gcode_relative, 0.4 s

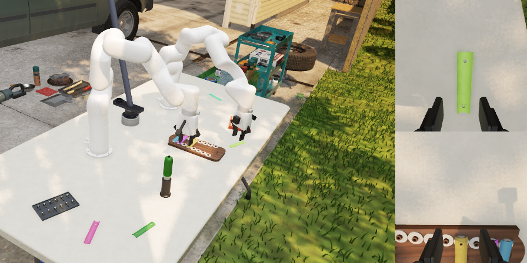R 403 -92 87, 0 1 -100, -100 -4 0, 45. L 589 168 67, -1 0 -100, 92 -39 -1, 45. Camera 1058 -1475 1010, -34 80 -49, 88 46 12

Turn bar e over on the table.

T1 G91 G1 X0.1 Y0.0 Z0.0
T2 G91 G1 X3.5 Y1.1 Z-20.9 A0.0 B-0.2 C-0.7 S44.7
